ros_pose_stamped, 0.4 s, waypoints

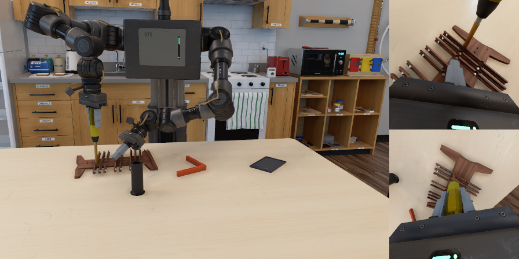R 486 -217 182, 0 1 -100, -58 -81 -1, 29. L 454 -151 40, 58 -58 -58, -71 -71 0, 0. Base. Camera 1677 187 503, -96 -2 -27, -3 100 2
right_pose: {position: {x: 0.4855, y: -0.2172, z: 0.1817}, orientation: {x: -0.952, y: 0.306, z: 0.001, w: 0.004}}
right_gripper: {position: 0.0288}
left_pose: {position: {x: 0.4544, y: -0.1510, z: 0.0403}, orientation: {x: 0.819, y: -0.341, z: 0.426, w: 0.176}}
left_gripper: {position: 0.0000}
base: {forward: 0.0000, left: 0.0000, turn_left: 0.000}

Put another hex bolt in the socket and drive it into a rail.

right_pose: {position: {x: 0.4852, y: -0.2173, z: 0.1759}, orientation: {x: -0.952, y: 0.306, z: 0.001, w: 0.001}}
right_gripper: {position: 0.0000}
left_pose: {position: {x: 0.4544, y: -0.1510, z: 0.0347}, orientation: {x: 0.819, y: -0.341, z: 0.426, w: 0.176}}
left_gripper: {position: 0.0004}
base: {forward: -0.0002, left: 0.0000, turn_left: 0.000}
